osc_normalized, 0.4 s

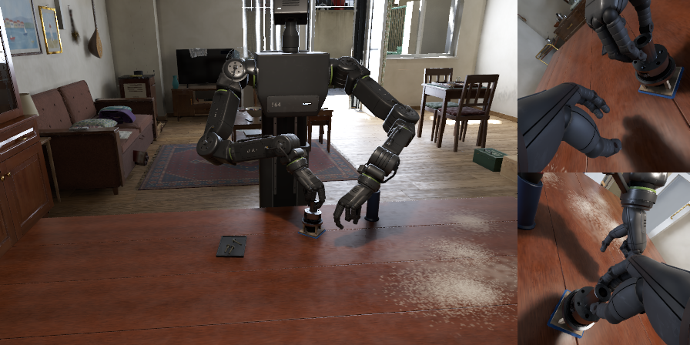R 494 7 94, 0 2 -100, 75 66 1, 13, tips 13 26 104, 20 52 105, 5 52 105, -9 36 47, -18 35 43. L 580 90 71, 0 0 -100, -34 94 0, 40, tips 12 -13 104, 20 -65 105, 5 -66 105, -8 -34 56, -18 -32 50. Base. Camera 1563 -241 582, -94 7 -33, 8 100 -1

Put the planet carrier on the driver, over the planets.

[0.000, -0.001, -0.002, 0.000, 0.000, 0.000, 0.60, -0.011, -0.075, 0.020, 0.007, 0.040, 0.010, 0.001, 0.042, 0.013, 0.000, 0.000, 0.000, 0.000, 0.000, 0.000, 0.000, 0.000, 0.000, 0.000, 0.000, 0.000, 0.01, 0.000, 0.000, 0.000, 0.000, 0.000, 0.000, 0.000, 0.000, 0.000, 0.000, 0.000, 0.000, 0.000, 0.000, 0.000, 0.000, 0.000, 0.000]
